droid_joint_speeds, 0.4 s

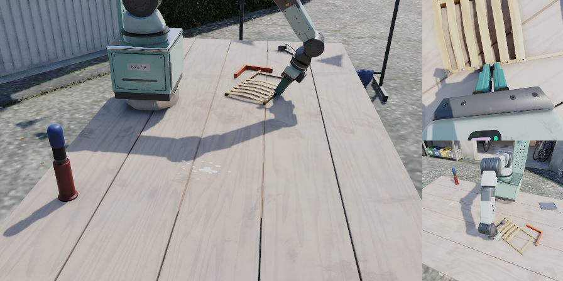R joints -4 72 7 73 9 61 26, 471 98 24, -45 20 -87, 41 91 0, 11. Camera 402 -1425 634, -11 87 -48, 99 13 0

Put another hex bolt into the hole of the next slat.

[0.02, -0.16, 0.04, 0.21, 0.01, -0.17, -0.06, 0.88]
